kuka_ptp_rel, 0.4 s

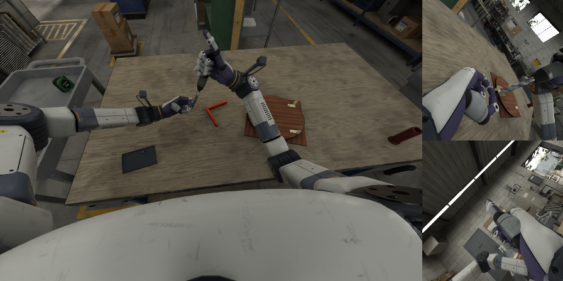R joints 29 12 -18 89 133 -58 7, 521 -16 362, -53 76 38, 84 42 34, 0, tips 68 94 80, 22 35 64, 5 32 59, -12 29 55, -28 36 67. L joints 79 35 -121 81 46 39 125, 559 7 137, -35 -94 -3, -93 34 14, 0, tips 18 -40 106, 19 -52 108, 6 -44 66, -10 -42 59, -21 -41 53. Torso joints 671. Base. Camera 116 -9 605, 49 -6 -87, -13 -99 0

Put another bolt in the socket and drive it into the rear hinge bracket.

L: PTP_REL {A1 1.94, A2 -1.41, A3 -2.10, A4 -1.58, A5 -1.89, A6 2.35, A7 3.93}
